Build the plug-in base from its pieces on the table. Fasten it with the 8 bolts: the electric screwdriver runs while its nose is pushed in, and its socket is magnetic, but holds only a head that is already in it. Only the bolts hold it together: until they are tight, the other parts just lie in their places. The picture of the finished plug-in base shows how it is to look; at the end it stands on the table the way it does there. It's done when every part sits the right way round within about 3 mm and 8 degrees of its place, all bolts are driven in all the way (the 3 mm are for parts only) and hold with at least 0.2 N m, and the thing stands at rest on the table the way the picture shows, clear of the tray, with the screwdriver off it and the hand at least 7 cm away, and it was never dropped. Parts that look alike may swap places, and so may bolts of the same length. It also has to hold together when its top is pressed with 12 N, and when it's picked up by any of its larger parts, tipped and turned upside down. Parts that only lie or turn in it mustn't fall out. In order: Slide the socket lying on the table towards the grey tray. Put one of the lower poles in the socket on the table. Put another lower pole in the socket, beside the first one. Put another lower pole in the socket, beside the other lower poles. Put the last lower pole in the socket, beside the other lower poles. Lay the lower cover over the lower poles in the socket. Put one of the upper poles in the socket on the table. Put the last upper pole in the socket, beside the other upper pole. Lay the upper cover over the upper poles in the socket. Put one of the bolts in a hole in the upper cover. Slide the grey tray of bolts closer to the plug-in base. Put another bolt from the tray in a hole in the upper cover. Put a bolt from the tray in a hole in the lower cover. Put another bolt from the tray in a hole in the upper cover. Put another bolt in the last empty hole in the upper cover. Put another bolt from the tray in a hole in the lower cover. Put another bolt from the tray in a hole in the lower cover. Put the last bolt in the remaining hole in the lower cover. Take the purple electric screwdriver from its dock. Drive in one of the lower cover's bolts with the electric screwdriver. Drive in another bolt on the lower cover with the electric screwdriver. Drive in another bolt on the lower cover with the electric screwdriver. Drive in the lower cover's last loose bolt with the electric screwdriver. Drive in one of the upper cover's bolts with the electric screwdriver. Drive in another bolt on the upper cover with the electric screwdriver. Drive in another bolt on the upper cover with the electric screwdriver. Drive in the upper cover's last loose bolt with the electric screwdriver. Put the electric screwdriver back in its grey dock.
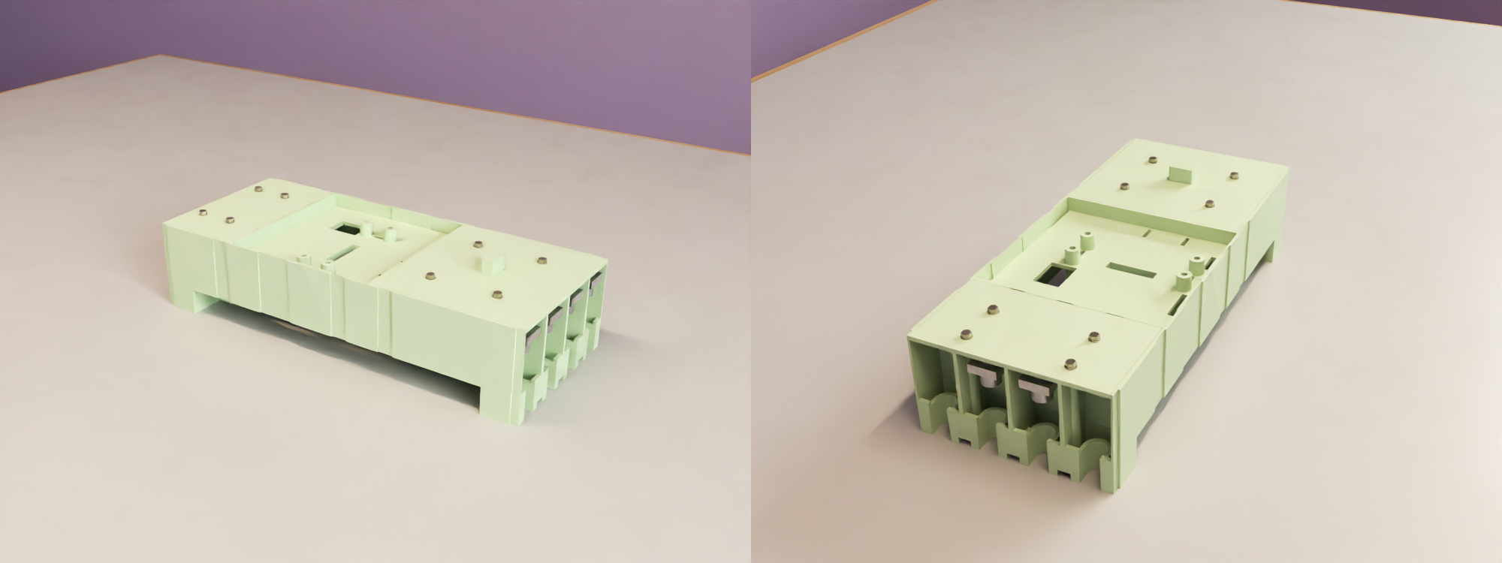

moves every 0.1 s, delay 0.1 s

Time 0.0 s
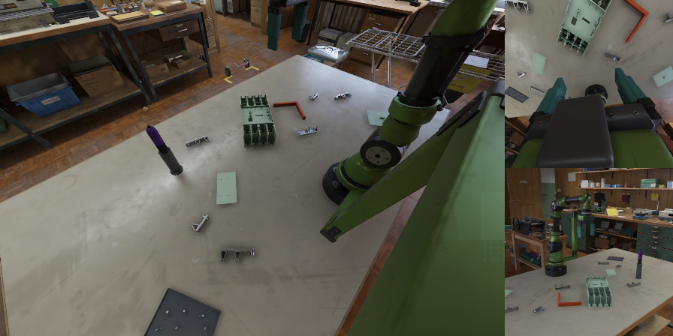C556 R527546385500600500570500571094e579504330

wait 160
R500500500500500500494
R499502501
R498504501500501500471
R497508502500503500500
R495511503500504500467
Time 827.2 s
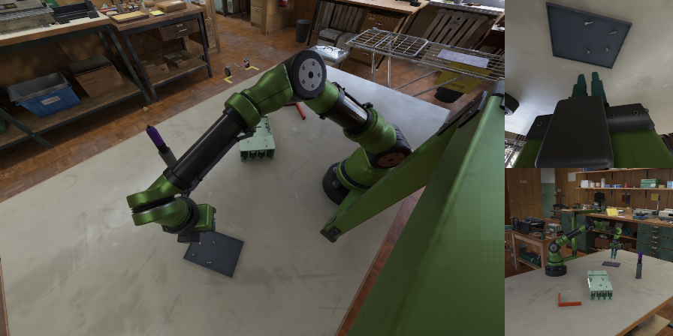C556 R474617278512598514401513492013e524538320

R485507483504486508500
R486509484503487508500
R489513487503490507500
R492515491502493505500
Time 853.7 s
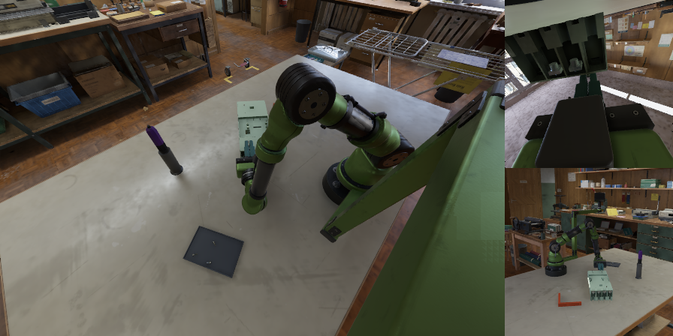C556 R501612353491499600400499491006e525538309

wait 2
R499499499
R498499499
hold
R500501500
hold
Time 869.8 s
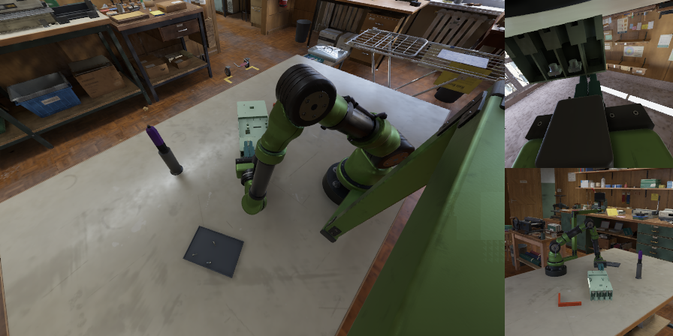C556 R501612353491499600400500491006e525538308

hold
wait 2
R499502500
hold
R500502499
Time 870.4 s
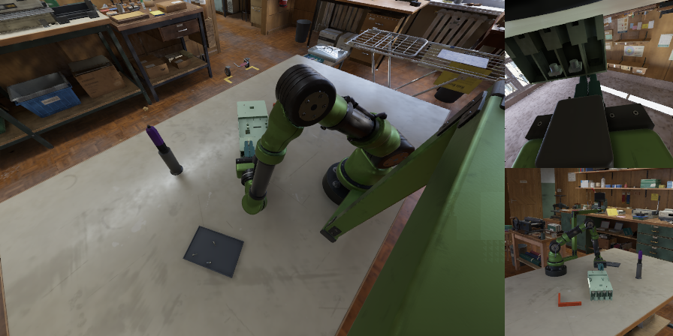C556 R501612353491498600400499491006e525538308

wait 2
R500502500499500500500
hold
R499502500
hold
R499503500
R499504500
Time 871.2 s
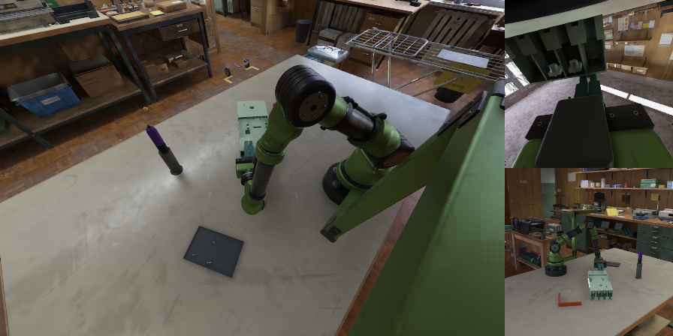C556 R501612353491498600400499491006e525538308

R500500500500500500500
hold
R500500500499500500500
hold
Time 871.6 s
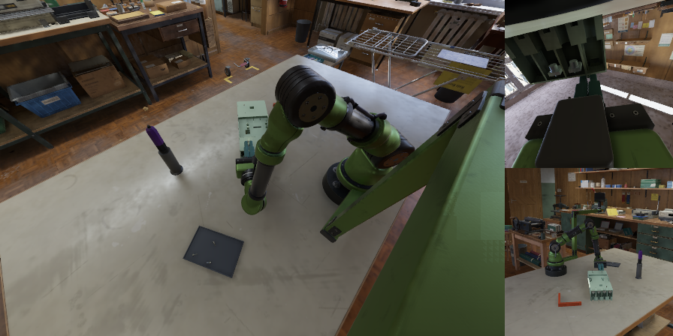C556 R501612353491498600400499491006e525538308

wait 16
R500499499
R501498498
R501500499
hold
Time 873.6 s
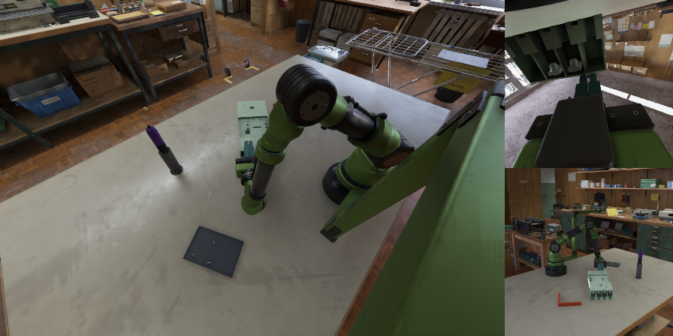C556 R501612353491499600400499491006e525538308

hold
R499501500
hold
hold
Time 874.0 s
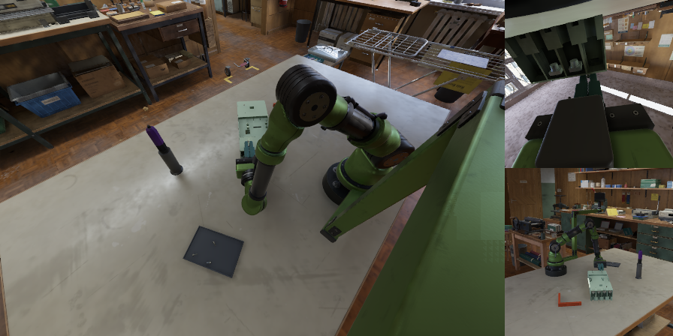C556 R501612353491499600400499491006e525538308

hold
R500500499
R501500499
hold
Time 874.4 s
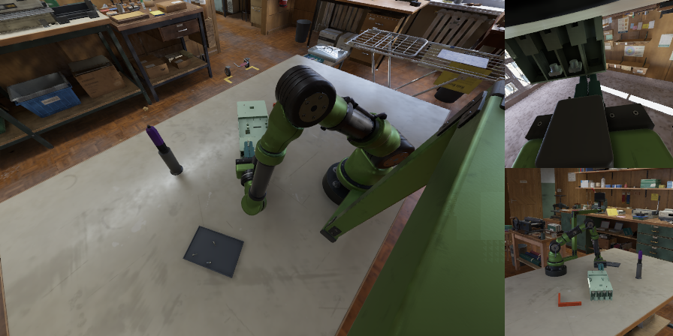C556 R501612353491499600400499491006e525538308

R500500501
hold
hold
R499500500
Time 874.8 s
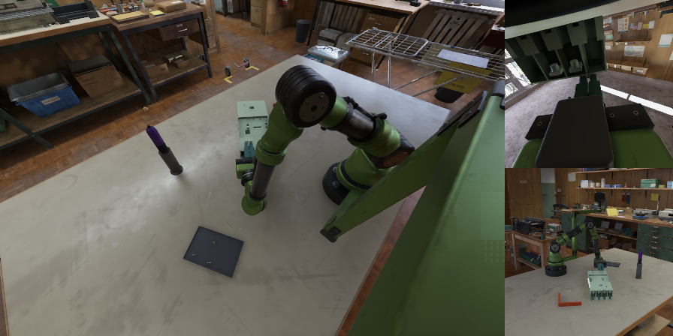C556 R501612353491499600400499491006e525538308

hold
R500501499
R501502499
R500503500
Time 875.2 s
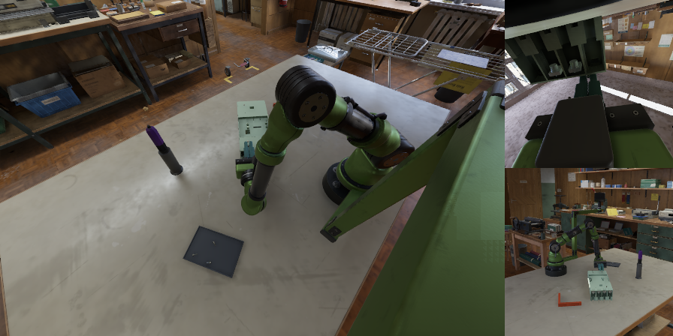C556 R501612353491499600400499491006e525539308

R500504500
R500503500
R500502500
hold
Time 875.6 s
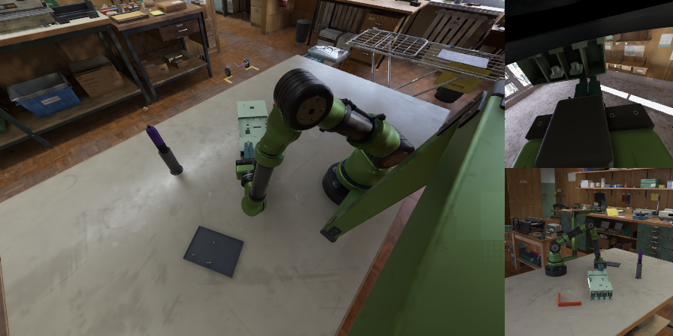C556 R501613352491498600400499491006e524540307

R500500500500500500500
hold
hold
hold
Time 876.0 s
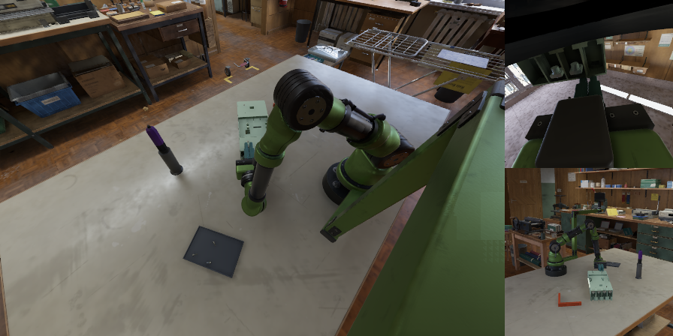C556 R501613352491498600400499491006e524540307

hold
hold
hold
hold
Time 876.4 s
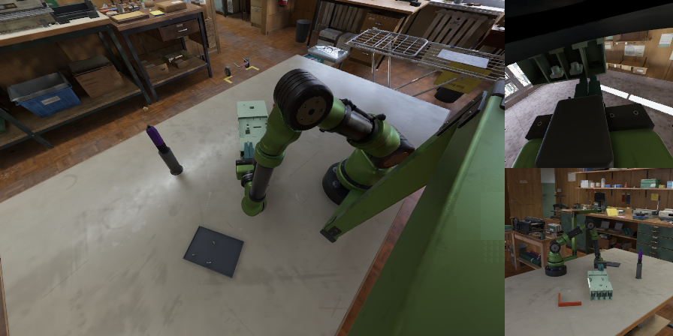C556 R501613352491498600400499491006e524540307

hold
hold
hold
hold
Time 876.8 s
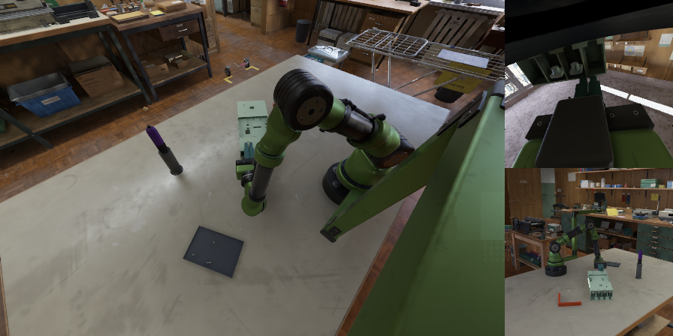C556 R501613352491498600400499491006e524540307

hold
hold
hold
hold
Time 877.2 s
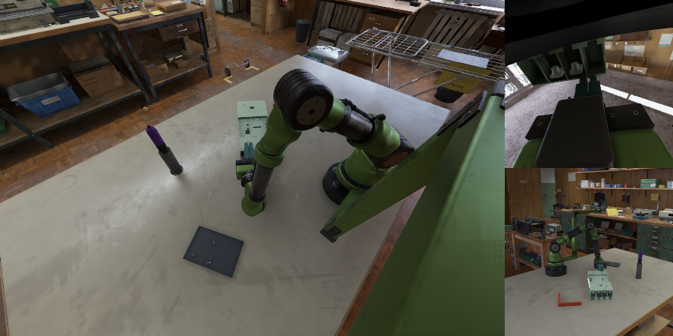C556 R501613352491498600400499491006e524540307

hold
hold
hold
hold
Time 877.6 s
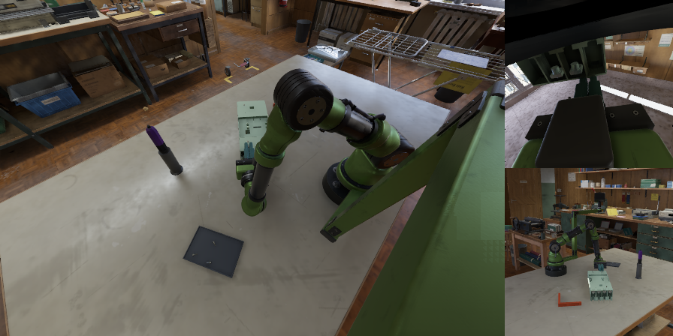C556 R501613352491498600400499491006e524540307

hold
R500500501499499499514
R500500501499499499507
R500500501500500500500
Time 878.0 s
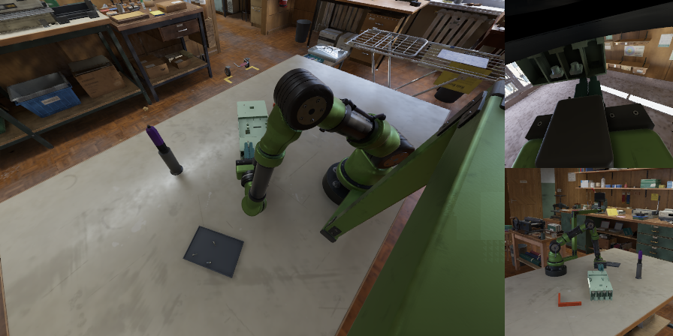C556 R501613353491499600400500491006e524539308

hold
hold
hold
hold
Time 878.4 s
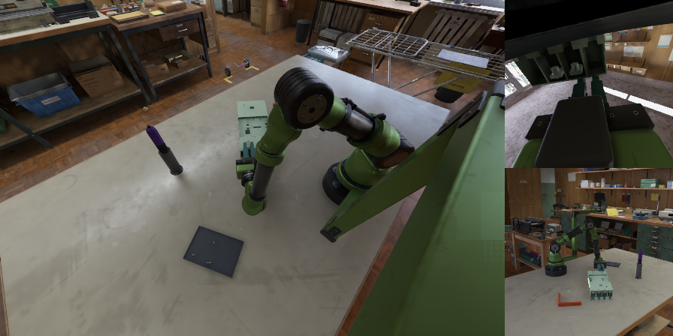C556 R501613353491499600400499491013e524539308

R500499499
R501498498
R501494496
R500490494e504493504
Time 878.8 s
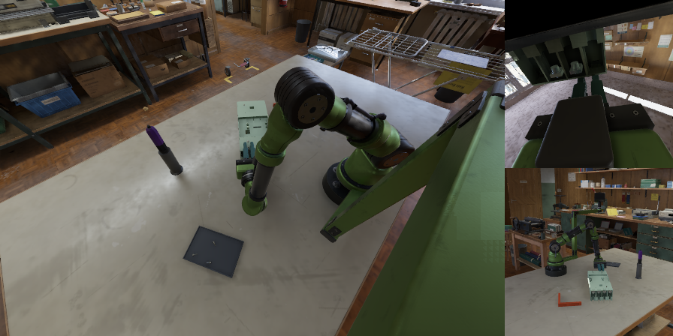C556 R501613352491499600400500491013e524539308

R500489494
R501490496
R501493497
hold
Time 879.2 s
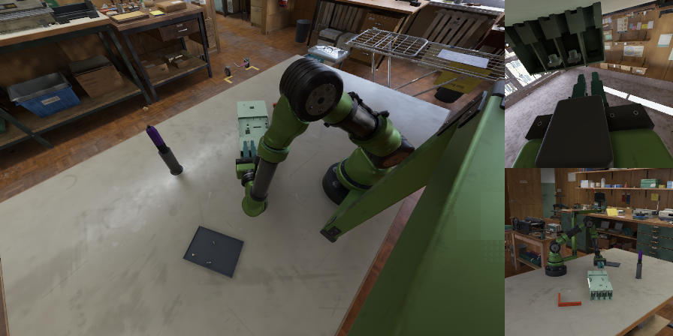C556 R501609350491499600400500491013e527535308

R500500499
hold
hold
hold
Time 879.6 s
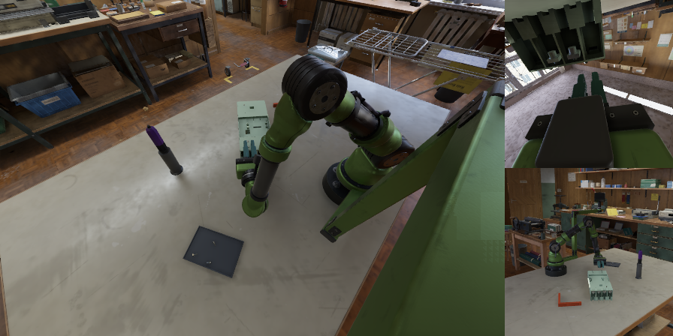C556 R501608350491499600400500491013e527535308

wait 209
R500499500
R498495497498500499500
R496490492495500498500
R492481485491499497500
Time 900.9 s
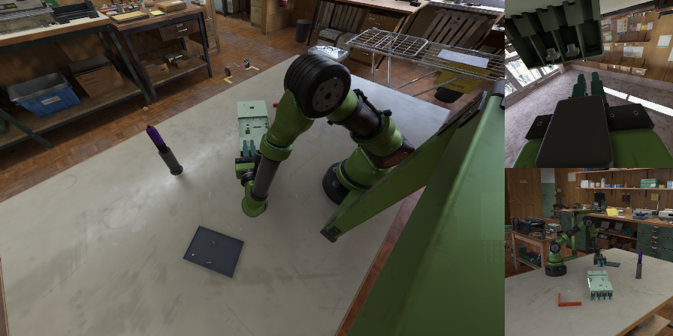C556 R501606349491501600400500491013e528534308

R489474480488499495500e525471509
R487473476486499494500
R487476474485498494500
R487480471485497494500
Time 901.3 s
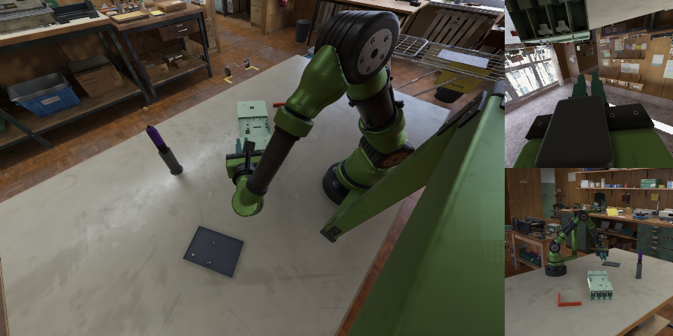C556 R496596339490521597401506488013e537523311

R487483470485497494500
R488487470485497495500
R489491471485497495500
R489494471485497494500
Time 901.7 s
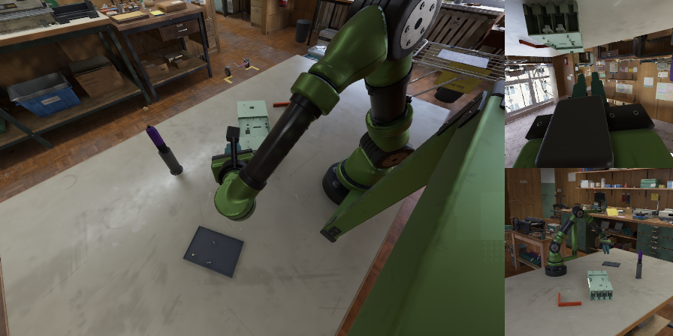C556 R490589326488543589402511482013e545516312

R489497470485496495500
R490502468485496495500
R492506468485496495500
R492509468485495496500e492505505
